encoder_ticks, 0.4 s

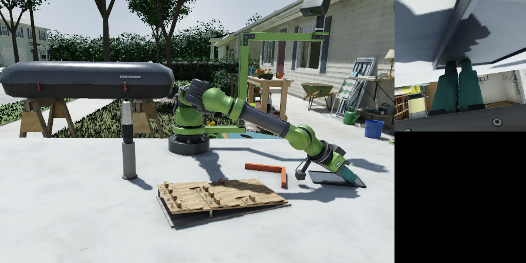R joints -1 80 67 85 -40 26 -59, 345 486 21, -15 79 -60, -98 -18 0, 6. Camera 1157 4 359, -97 2 -24, 2 100 1
2035,2954,2807,3014,1594,2344,1371,6

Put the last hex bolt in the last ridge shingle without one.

2038,2930,2814,3020,1601,2356,1380,6
